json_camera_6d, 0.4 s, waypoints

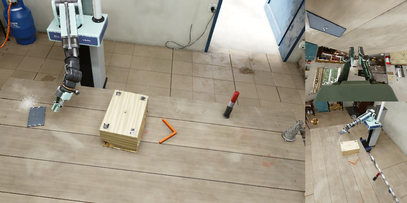R -552 42 1491, -52 81 27, 73 59 -35, 11. Base. Camera 1339, 8 -65 -75
{"arm": {"position": [-0.552, 0.042, 1.491], "rotation": [0.440, -0.011, 0.898, 0.731, 0.586, -0.351], "gripper": 0.011}, "base": [0.000, 0.000, 0.000]}

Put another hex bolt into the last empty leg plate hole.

{"arm": {"position": [-0.702, 0.050, 1.587], "rotation": [0.287, 0.348, 0.892, 0.661, 0.602, -0.448], "gripper": 0.011}, "base": [0.000, 0.000, 0.000]}
